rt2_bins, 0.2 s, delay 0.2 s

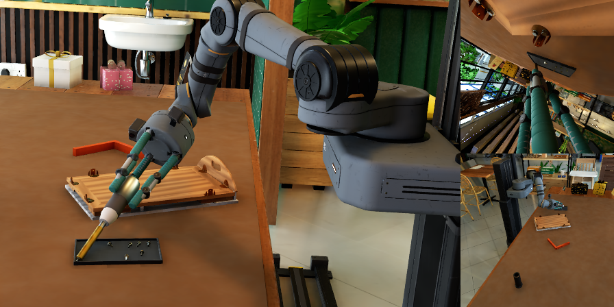R 517 -13 77, 37 81 -45, -44 -27 -86, 37. Base. Camera 337 1227 528, -1 -96 -28, -100 -1 6

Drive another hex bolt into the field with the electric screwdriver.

0 128 127 128 132 137 123 216 128 128 128
